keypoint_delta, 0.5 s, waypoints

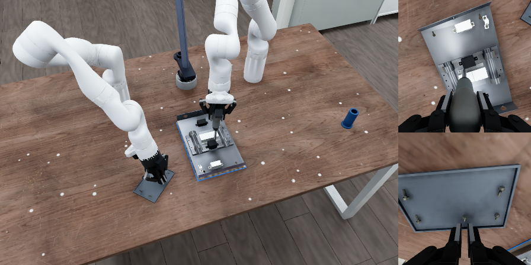R -128 1057 619, 26 95 -17, 54 0 84, 8. L 78 911 805, 0 100 -1, -100 0 1, 34. Camera 1096, 1 78 62, 100 -1 0

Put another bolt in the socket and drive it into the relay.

R499509501499500496504499503 L500505500534499499466499500
